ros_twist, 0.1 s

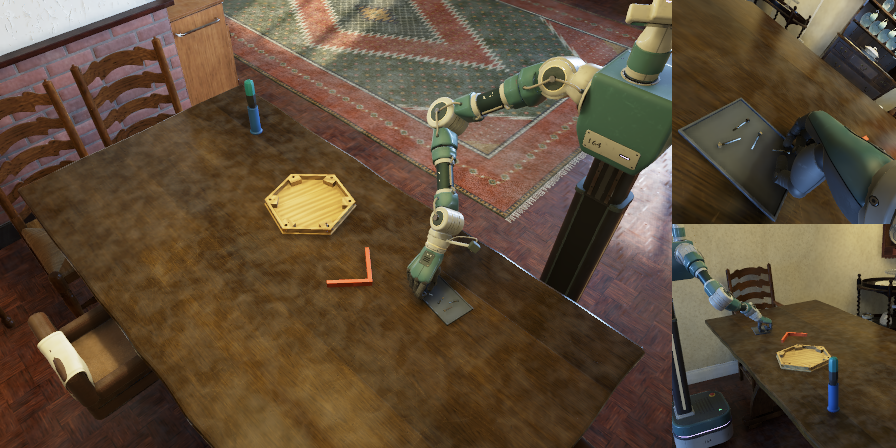R 475 -187 760, 6 11 -99, 99 9 7, 5, tips 18 32 107, 18 61 108, 6 44 74, -10 41 66, -21 39 59. Base. Camera 1261 322 2011, -46 -52 -72, -73 68 -2

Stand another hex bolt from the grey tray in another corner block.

twist: {linear: {x: -0.009, y: 0.002, z: -0.005}, angular: {x: 0.00, y: 0.00, z: 0.00}}
gripper: {position: 0.006}
thumb: {thumb_x: 0.000, thumb_y: 0.000, thumb_z: 0.000}
index: {index_x: 0.000, index_y: 0.000, index_z: 0.000}
middle: {middle_x: 0.000, middle_y: 0.000, middle_z: 0.000}
ring: {ring_x: 0.000, ring_y: 0.000, ring_z: 0.000}
little: {little_x: 0.000, little_y: 0.000, little_z: 0.000}
cmd_vel: {linear: {x: 0.000, y: 0.000}, angular: {z: 0.00}}
